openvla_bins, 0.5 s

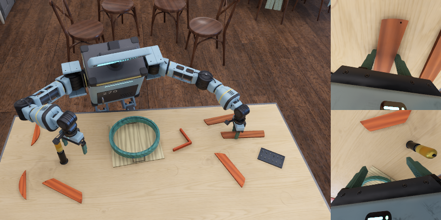R -463 193 1544, -3 70 72, -91 -32 28, 110. L 451 153 1939, -2 70 72, -6 -72 70, 52. Base. Camera 1495, 3 -70 -71

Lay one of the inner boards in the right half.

128 128 128 128 128 128 255 128 113 112 128 130 130 96 128 128 128
